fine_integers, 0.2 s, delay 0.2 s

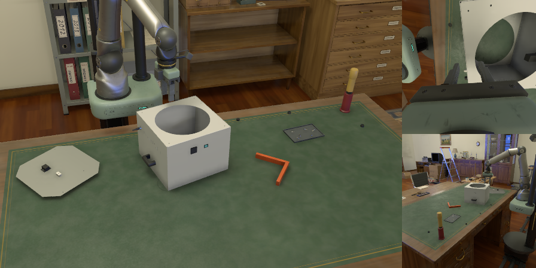R 430 171 235, 0 0 -100, 97 25 0, 46. Base. Camera 1854 -133 1065, -78 24 -57, 28 96 2
43009,17085,23508,-19175,-24876,-21,4580,0,0,0

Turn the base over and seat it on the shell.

43047,17109,23912,-19198,-24838,31,4580,0,0,0
